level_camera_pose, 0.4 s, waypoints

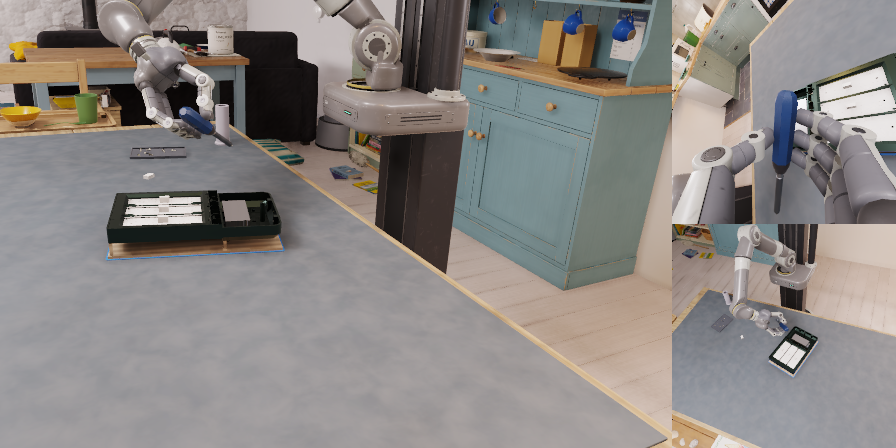R -265 280 1220, 62 59 -52, -75 64 -17, 21, tips 0 -24 175, 30 21 178, 0 21 178, -30 20 177. Base. Camera 490, 2 37 93, 100 -5 0
R434570555562559448425564483021t500500500i500500500m500500500r500500500 B500500500

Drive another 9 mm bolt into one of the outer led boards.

R437565538562536431423543453006t500518493i500490497m500492497r500489496
